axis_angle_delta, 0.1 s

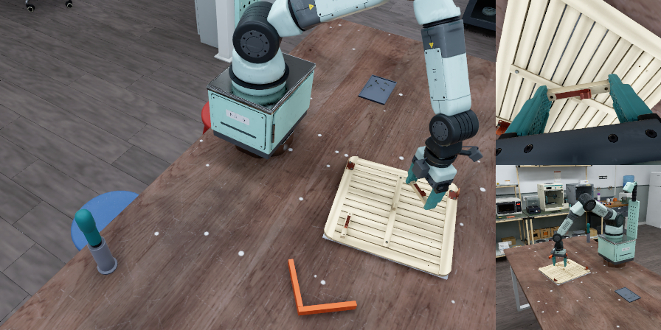R 496 -38 89, -1 0 -100, 74 -67 -1, 78. Camera 485 -837 903, -37 57 -73, 84 54 0

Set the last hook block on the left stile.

position: 2.7 -3.8 -0.3; rotation: 0.00 0.00 -1.00 12.5; gripper: 6.8
